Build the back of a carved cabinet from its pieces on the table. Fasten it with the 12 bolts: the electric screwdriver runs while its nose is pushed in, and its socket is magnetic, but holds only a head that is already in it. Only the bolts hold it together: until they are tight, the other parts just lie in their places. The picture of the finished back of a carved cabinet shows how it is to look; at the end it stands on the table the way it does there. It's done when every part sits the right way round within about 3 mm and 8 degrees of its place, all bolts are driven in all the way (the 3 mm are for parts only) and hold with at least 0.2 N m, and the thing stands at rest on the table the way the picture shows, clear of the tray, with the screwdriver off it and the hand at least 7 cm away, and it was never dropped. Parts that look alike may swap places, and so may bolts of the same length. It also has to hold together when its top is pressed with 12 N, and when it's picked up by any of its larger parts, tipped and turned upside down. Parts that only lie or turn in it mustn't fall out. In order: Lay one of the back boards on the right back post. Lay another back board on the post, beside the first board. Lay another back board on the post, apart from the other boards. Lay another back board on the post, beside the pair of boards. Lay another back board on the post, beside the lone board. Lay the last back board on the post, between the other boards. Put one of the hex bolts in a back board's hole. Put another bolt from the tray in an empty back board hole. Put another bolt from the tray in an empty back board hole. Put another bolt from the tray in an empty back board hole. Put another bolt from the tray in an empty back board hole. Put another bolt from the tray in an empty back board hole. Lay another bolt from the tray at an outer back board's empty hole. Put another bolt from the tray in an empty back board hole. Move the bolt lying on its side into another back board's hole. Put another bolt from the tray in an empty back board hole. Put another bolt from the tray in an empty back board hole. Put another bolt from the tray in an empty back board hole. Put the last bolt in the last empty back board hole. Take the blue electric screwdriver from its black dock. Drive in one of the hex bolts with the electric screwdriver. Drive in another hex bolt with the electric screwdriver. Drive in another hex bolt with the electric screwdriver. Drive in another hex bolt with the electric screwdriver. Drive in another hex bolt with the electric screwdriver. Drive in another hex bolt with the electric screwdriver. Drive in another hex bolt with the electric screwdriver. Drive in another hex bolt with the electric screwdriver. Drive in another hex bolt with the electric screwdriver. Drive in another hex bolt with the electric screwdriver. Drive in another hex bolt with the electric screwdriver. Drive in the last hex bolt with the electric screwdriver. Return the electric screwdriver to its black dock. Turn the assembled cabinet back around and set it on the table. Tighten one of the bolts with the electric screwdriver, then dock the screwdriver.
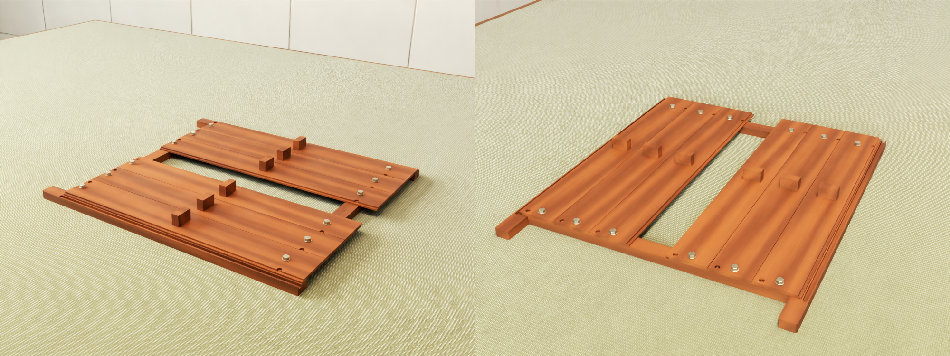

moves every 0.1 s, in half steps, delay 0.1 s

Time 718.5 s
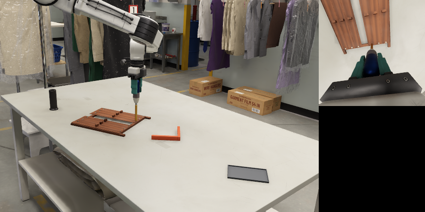C519 R478619658500600499542501591034e489534581

R500508500
R500510500
R501510498
R501510498
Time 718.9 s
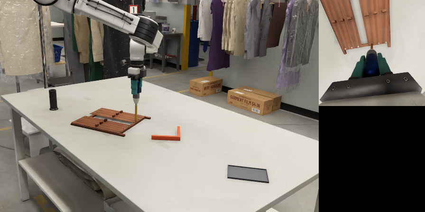C519 R478620658500600500542501591034e489535581

hold
hold
R500510500
hold
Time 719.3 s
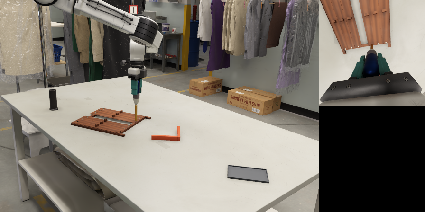C519 R478620658499600500542501591034e489535581

hold
hold
R500510500
hold
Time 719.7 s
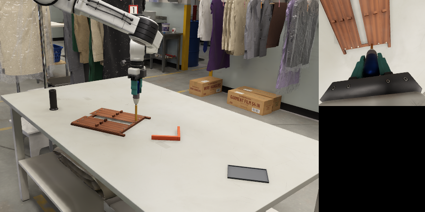C519 R478620658500600499542501591034e489535581

hold
hold
hold
hold
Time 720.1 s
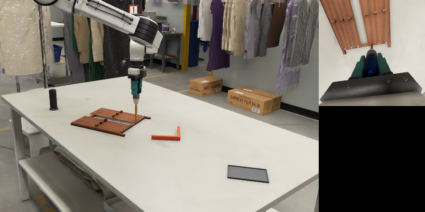C519 R478621658500600499542501591034e489535581

hold
hold
R500510500
hold
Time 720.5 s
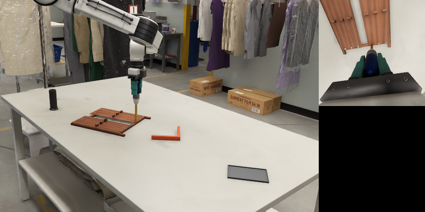C519 R478621658500600499542501591034e489535581

hold
hold
hold
R501510498
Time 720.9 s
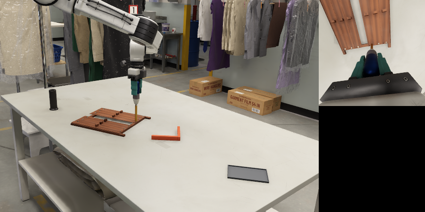C519 R478621658500600499542501591034e489535581

hold
R500510500
hold
hold
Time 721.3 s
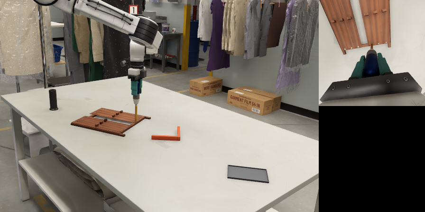C519 R478621658500600499542501591034e489535581

hold
hold
hold
hold
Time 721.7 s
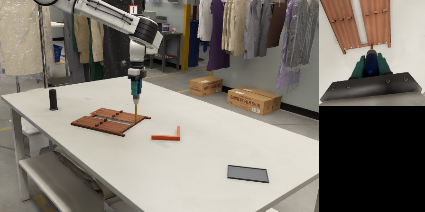C519 R478621658500600499542501591034e489535581

hold
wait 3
R499506502501500498500
R497504505497500496500
R495502513491500495500
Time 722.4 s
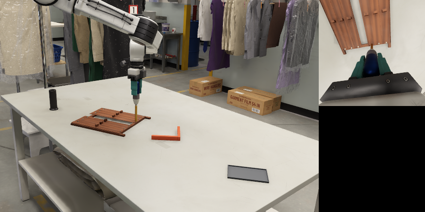C519 R478621659501600498542502591034e489535583

R492502525481500493500
R484506539472500488500
R481512546465500484500
R481516549464500486500
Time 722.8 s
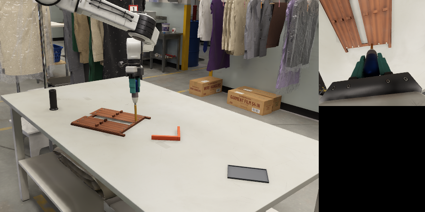C519 R475621666508597477543517589034e484533605

R482514543468500488500
R486508531477500488500
R491502518488500494500
R499490506
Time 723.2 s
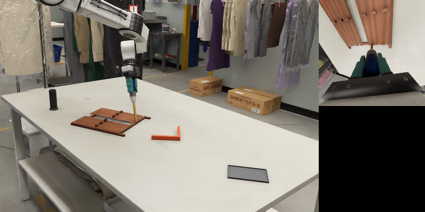C519 R472623673515590459545530584034e473533623

R508480497506500501500
R518474487517500507500
R528472481528500512500
R535470475534500513500e559494391
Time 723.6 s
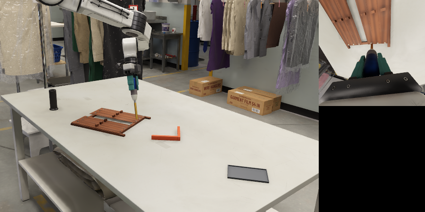C519 R476619671511595471544522587034e481530613

R535476475536500514500
R532484478532500512500
R525490482527500509500
R518494487519500507500
